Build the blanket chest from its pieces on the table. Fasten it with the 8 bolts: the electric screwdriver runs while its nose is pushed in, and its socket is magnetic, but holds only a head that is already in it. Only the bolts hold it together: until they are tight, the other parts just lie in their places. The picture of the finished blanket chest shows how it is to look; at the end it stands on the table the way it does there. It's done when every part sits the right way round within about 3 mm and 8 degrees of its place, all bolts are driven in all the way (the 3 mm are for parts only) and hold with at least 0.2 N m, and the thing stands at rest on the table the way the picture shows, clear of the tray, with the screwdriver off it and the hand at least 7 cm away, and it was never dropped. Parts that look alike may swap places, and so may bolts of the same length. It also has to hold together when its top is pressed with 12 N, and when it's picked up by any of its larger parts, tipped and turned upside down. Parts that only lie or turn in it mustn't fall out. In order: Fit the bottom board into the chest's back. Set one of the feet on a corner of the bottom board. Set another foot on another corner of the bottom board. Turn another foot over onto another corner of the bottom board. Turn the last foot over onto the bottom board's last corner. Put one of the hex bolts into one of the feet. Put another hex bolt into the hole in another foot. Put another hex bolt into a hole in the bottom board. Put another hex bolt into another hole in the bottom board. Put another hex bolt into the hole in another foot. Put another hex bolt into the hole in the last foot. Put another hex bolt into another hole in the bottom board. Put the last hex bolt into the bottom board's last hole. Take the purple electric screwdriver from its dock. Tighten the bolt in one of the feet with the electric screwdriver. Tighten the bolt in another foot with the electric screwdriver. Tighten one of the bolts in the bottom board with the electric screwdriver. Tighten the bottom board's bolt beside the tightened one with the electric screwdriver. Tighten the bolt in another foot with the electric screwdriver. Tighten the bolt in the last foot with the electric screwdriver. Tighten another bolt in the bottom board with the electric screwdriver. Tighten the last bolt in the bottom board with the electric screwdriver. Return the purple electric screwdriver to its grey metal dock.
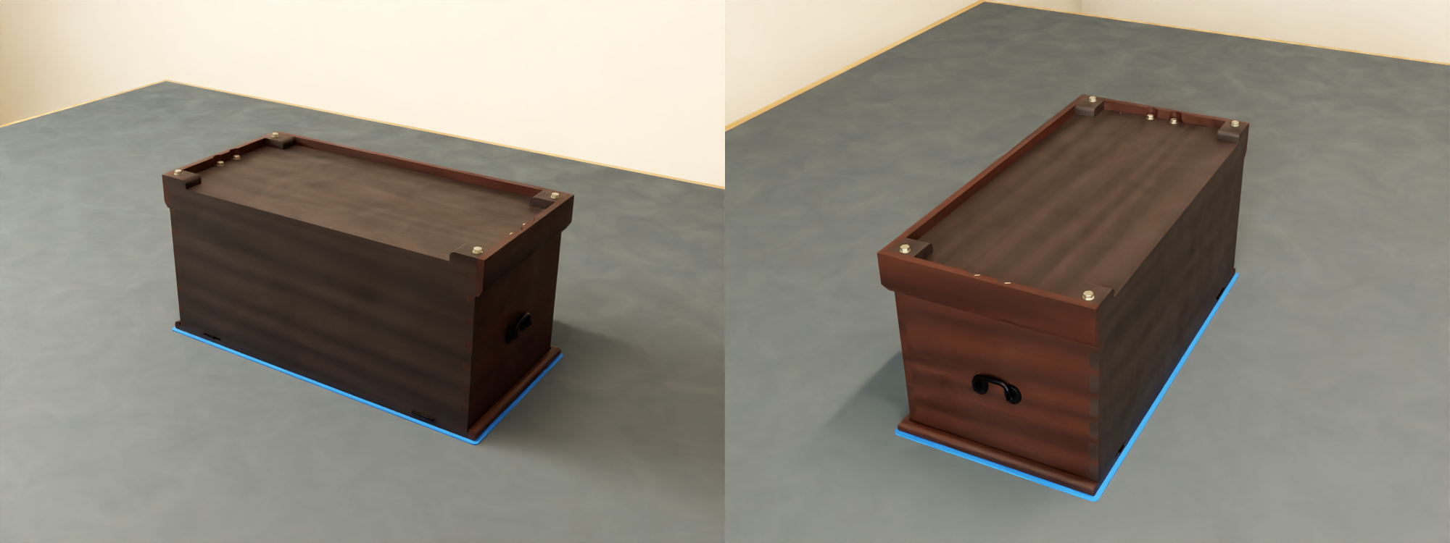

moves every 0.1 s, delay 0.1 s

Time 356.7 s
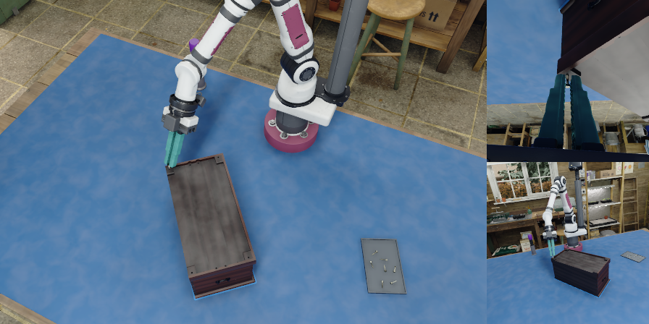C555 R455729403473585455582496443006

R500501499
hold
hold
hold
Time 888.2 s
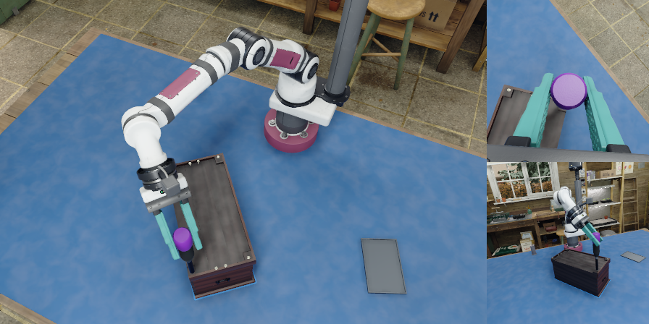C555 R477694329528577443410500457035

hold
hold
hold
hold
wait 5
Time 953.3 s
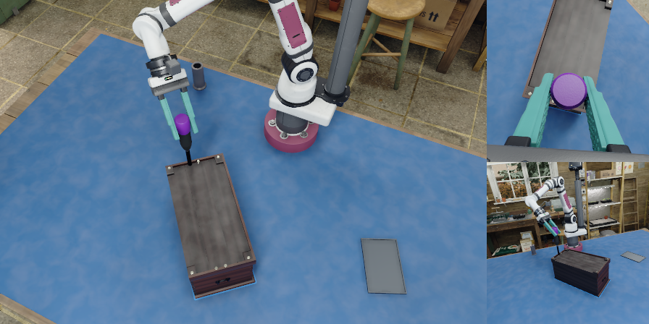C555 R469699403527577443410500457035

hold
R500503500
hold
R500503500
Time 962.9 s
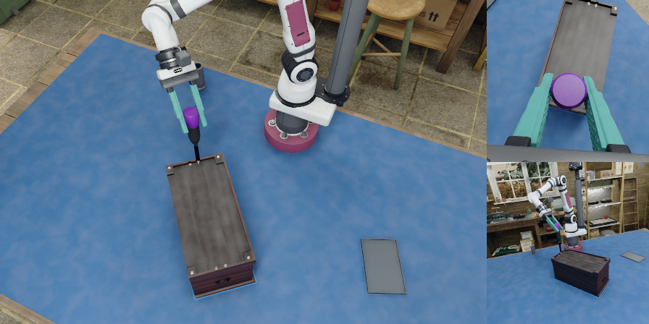C555 R475694405527577443410500457035

R500502501
hold
R499501500
hold
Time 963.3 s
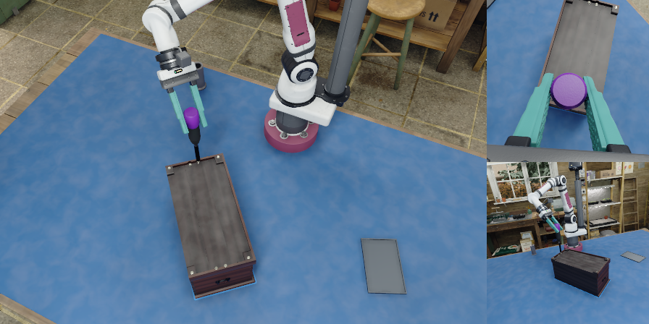C555 R475695405527577443410500457035

R500500500
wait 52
R500500501
hold
R500501500
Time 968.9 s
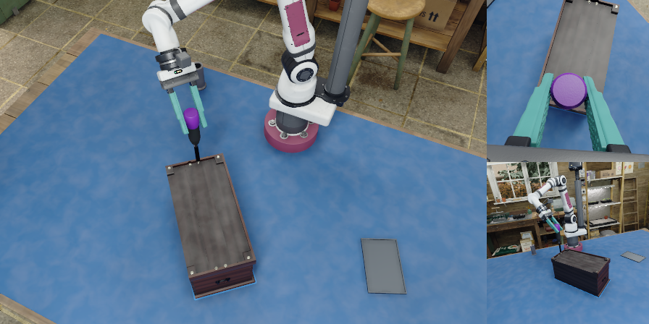C555 R475696405527577443410500457035

hold
hold
R500500500
R500501500
R500501500
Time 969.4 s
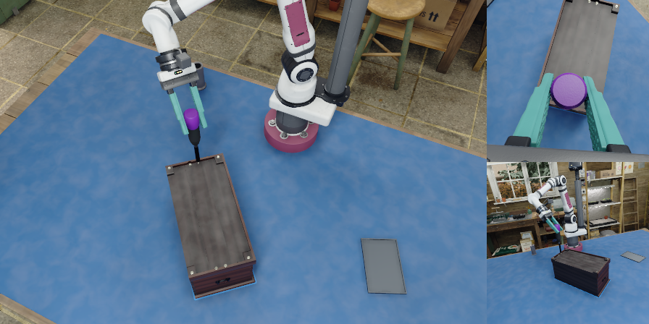C555 R475696405527577443410500457035

R500501500
R500501499
hold
R500500500
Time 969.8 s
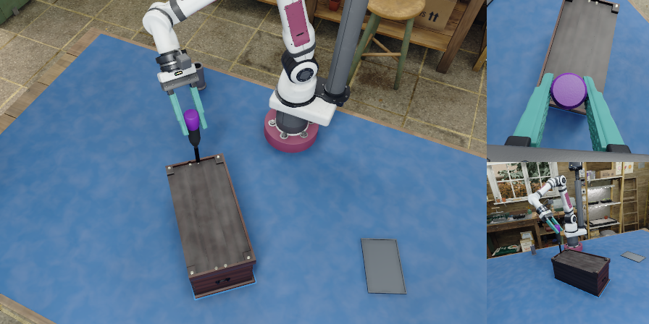C555 R475697405527577443410500457035

hold
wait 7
R500502500
R500503500
R500504500
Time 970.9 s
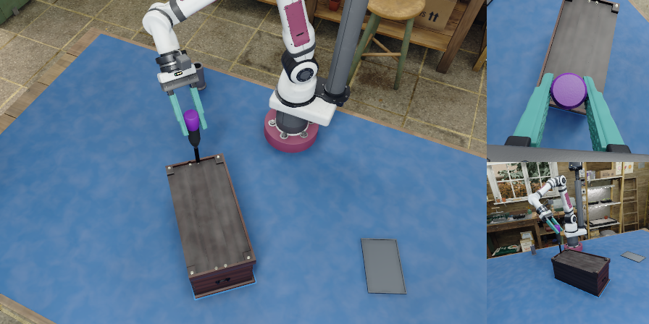C555 R475697405527577443410500457035

R500504500
hold
R501503500
hold
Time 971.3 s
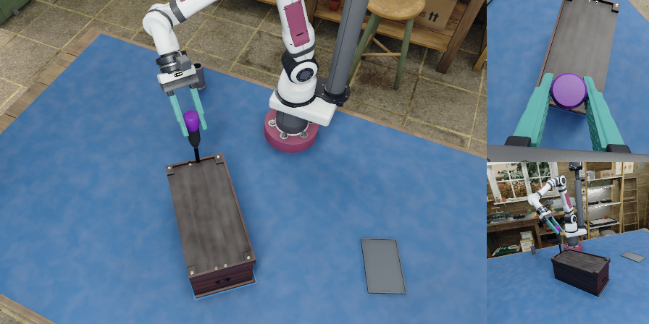C555 R475698405527577443410500457035

hold
R500503500
hold
R500503500
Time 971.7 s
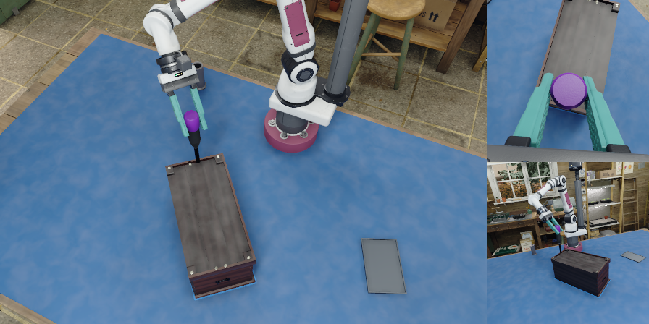C555 R475698405527577442410500457035

R500503500
hold
R500503500
hold
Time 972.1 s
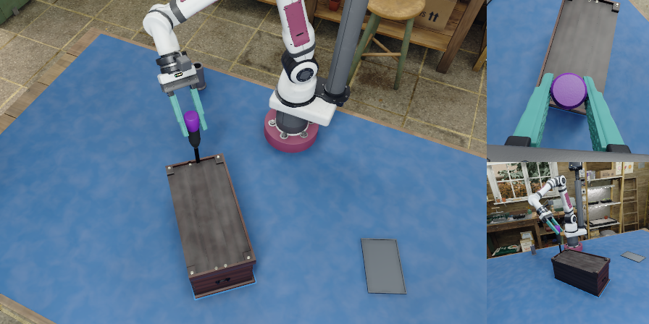C555 R475698405527577442410500457035

hold
hold
R500503500
hold
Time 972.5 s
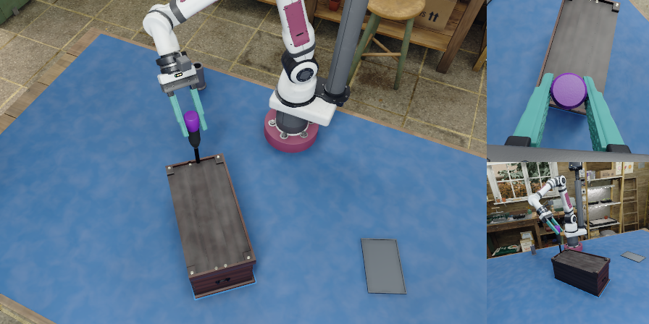C555 R475698405527577442410500457035

hold
R500503500
hold
hold
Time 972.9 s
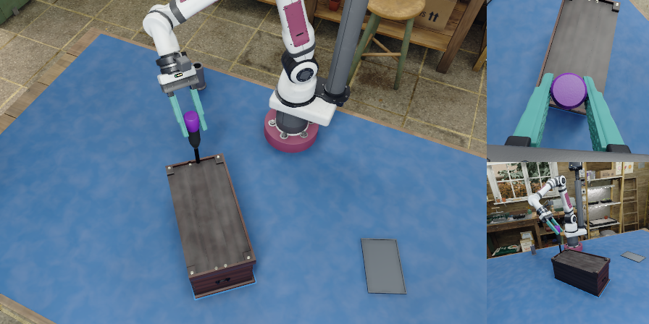C555 R475698405527577442410500457035

R500503499
hold
hold
R500503500
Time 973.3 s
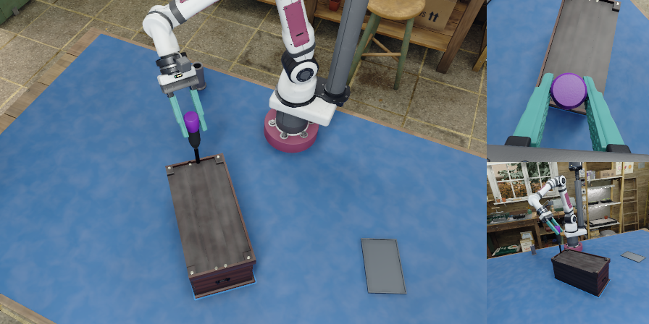C555 R475698405527577443410500457035

hold
hold
hold
R500503500
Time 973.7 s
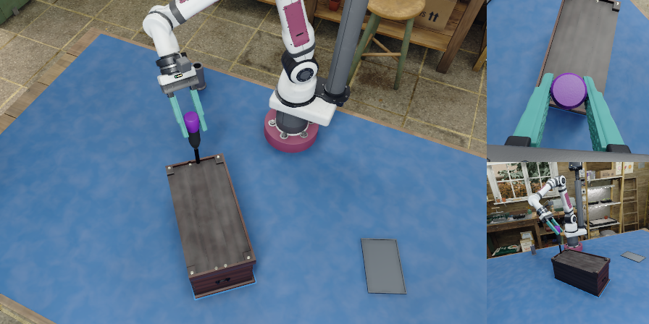C555 R475699405527577443410500457035

hold
R501503499
R501503499
R500503500
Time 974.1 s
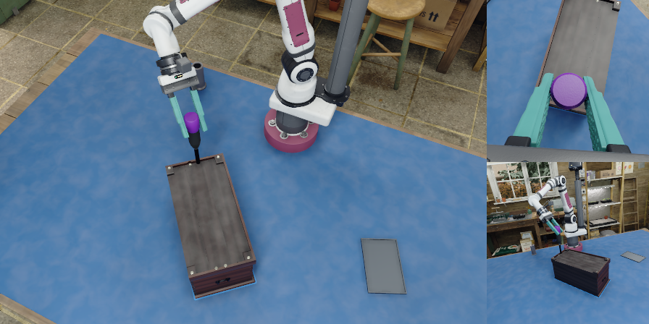C555 R475699405527578443410500457035

hold
R500503500
hold
hold
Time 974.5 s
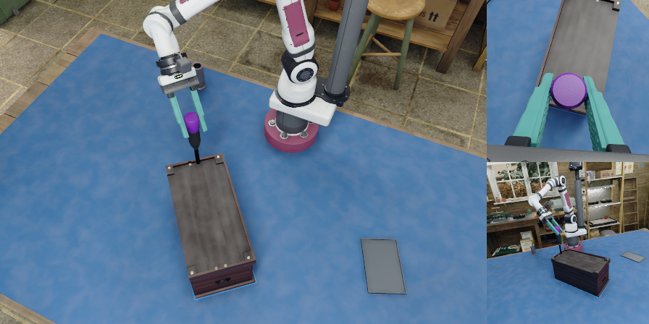C555 R475699405527577443410500457035

R500503500
hold
hold
hold
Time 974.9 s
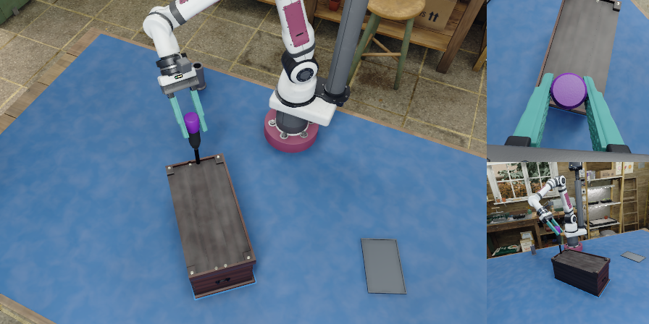C555 R475699405528577443410500456035

hold
hold
hold
hold
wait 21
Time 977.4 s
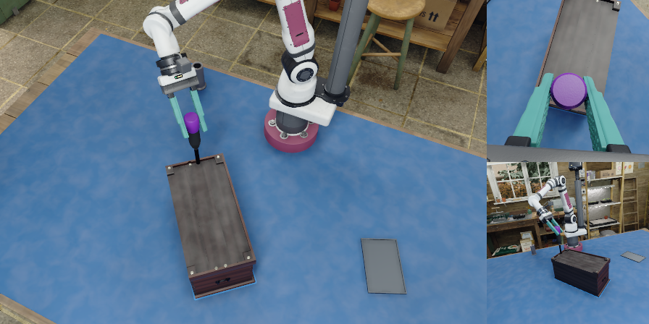C555 R475699405527577443410500457035

hold
hold
hold
hold
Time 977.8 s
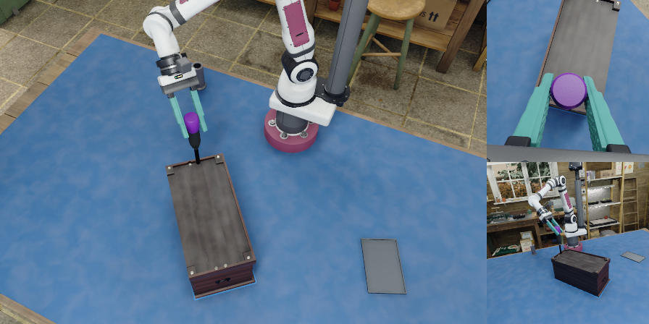C555 R475699405527577443410500457035

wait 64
R500500500
R500491499
R499482503
R498478516
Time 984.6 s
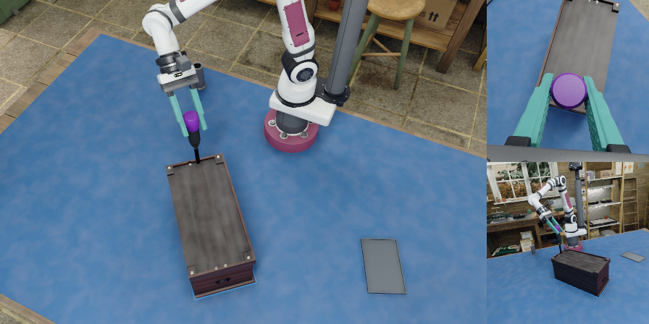C555 R475697405527577443410500457035

R497481532
R496488543
R496494549
R496498552
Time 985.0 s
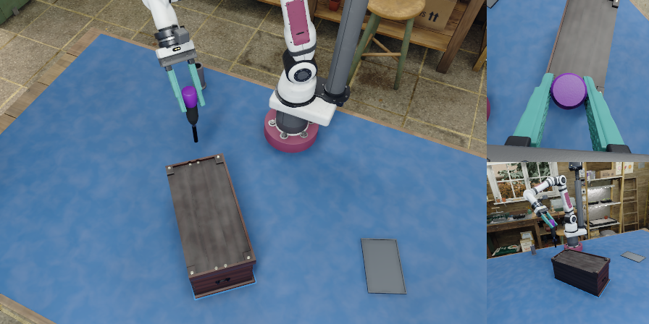C555 R473690422526577442409499458035

R496501554
R496502553
R497502552
R497504552
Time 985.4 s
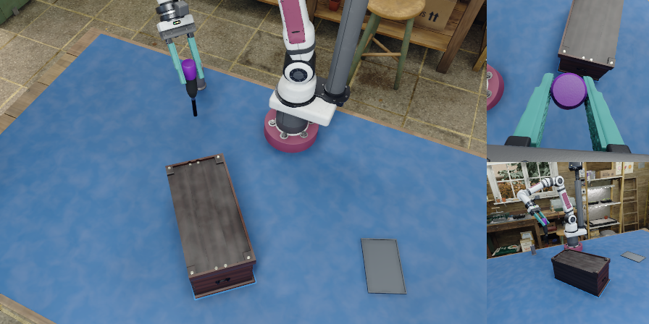C555 R471690444526577442409499458035

R497505553
R497506554
R497507554501499500500
R497508553
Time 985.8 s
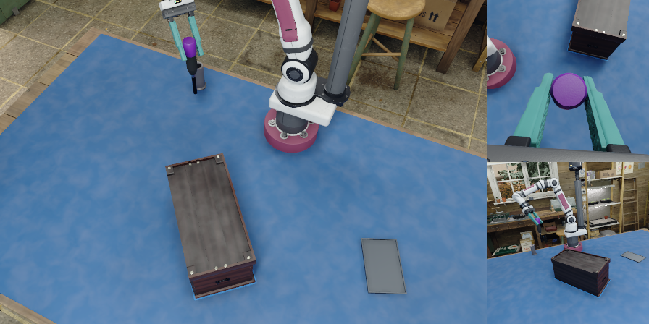C555 R469692467526577442409499458035

R497508552
R497509552
R497510551
R497511549
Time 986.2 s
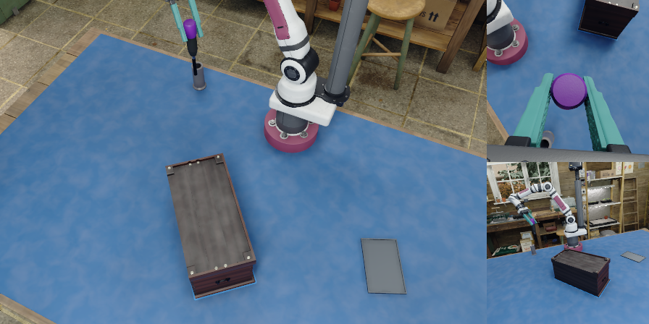C555 R468696489526577442409499458035

R497511547
R497513541
R497515534
R498516525
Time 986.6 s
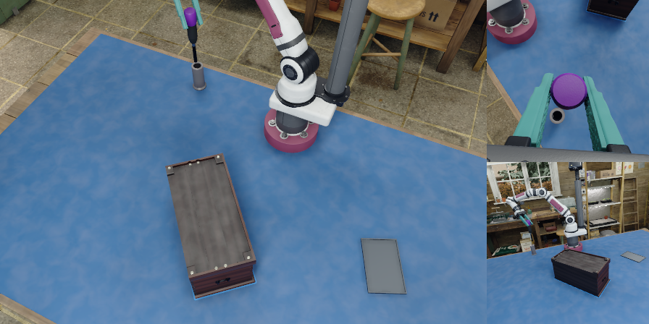C555 R466701507526577442409499458035

R498516517
R499514509501500500500
R499511502
R500506500
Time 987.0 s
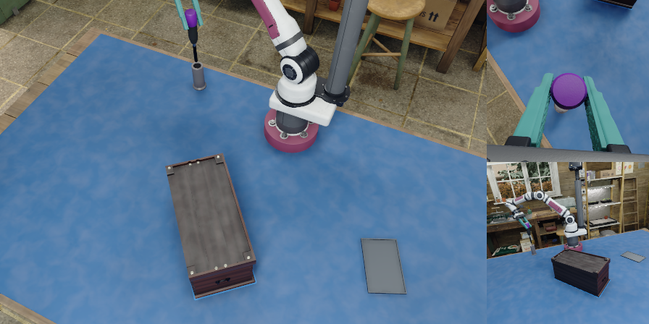C555 R465707511527578443409500458035

hold
hold
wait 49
R500500500
R500504500
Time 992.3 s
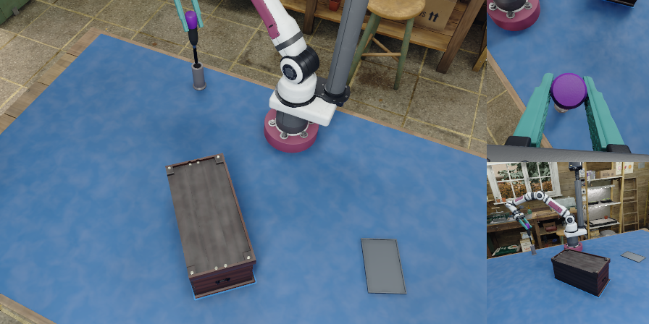C555 R466708511527578443409500458035

R501509499
R501515499
R501520500
R500523500
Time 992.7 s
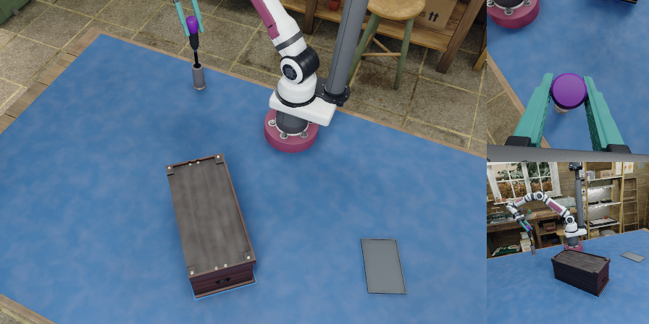C555 R466714511527578443409500458035

R500525501
R500525500
R500523499
R500520500
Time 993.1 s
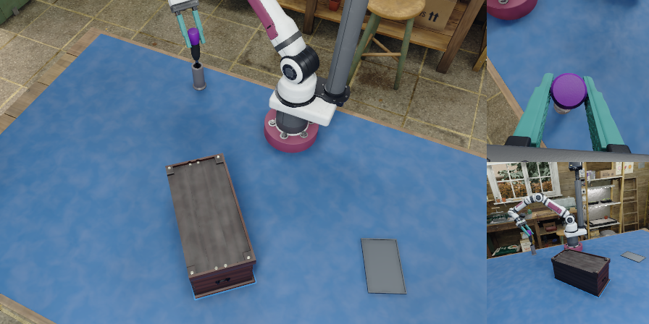C555 R466725511527578443410500457035

R500517501
R500513501
R500510500
R499506500
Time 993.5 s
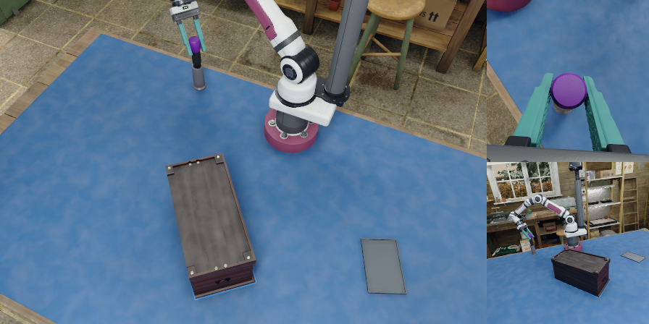C555 R466732511527578443410500457035

R499503501
R500502501
hold
hold
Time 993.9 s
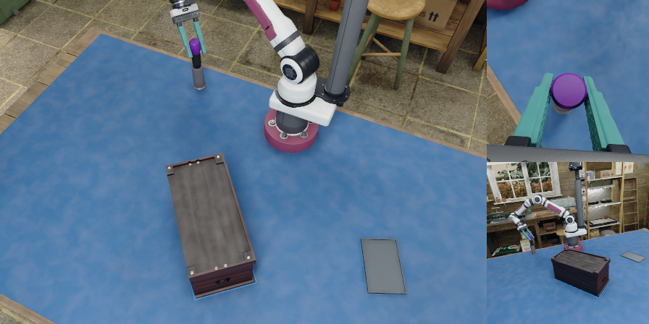C555 R466733511527577443409500458035

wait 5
R500501501500500500519
hold
hold
R500501500
hold
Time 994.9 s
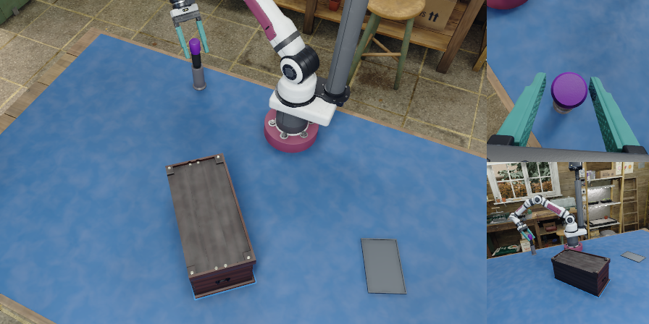C555 R466733511527577443409500458054

R498495503
R496488508
R494482512
R494480514
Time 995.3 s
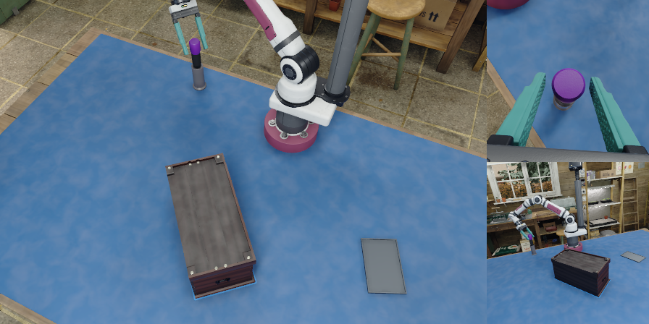C555 R464728514527578443409500457054

R494482513
R495485511
R497489508
R498492505
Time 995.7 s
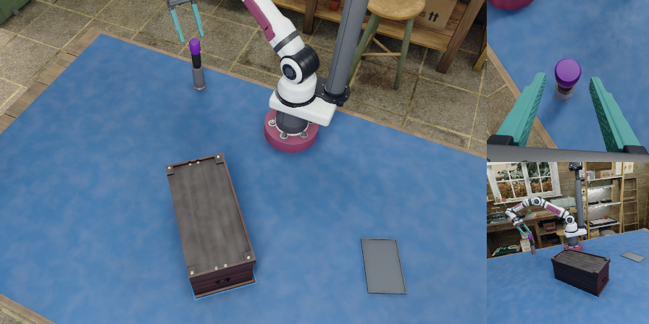C555 R462722519527578443409500458054

R499496502
hold
R500500500
hold
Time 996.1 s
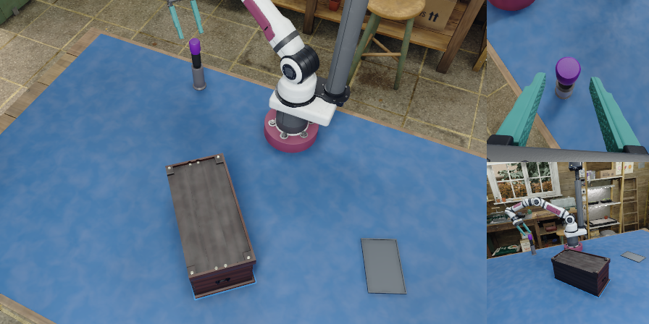C555 R462721519527578443409500458054

hold
hold
hold
hold
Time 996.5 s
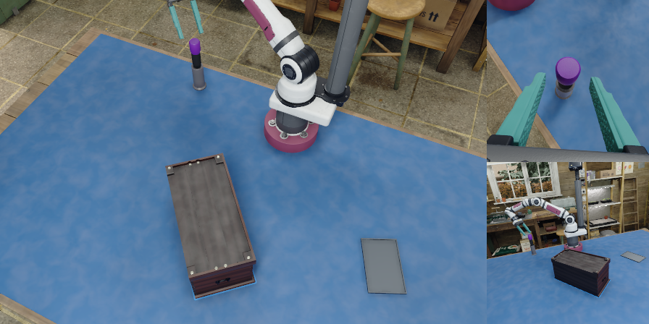C555 R462721519527578443409500458054

hold
hold
hold
hold
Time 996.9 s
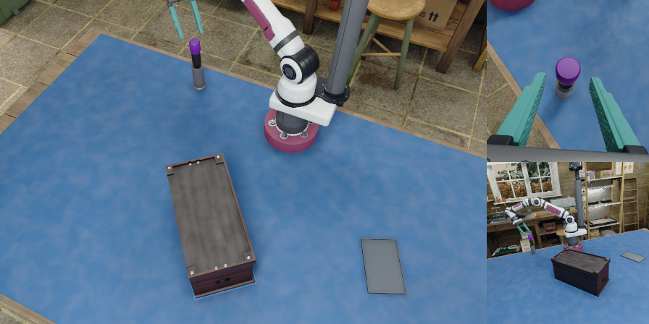C555 R462721519527578443409500458054

done
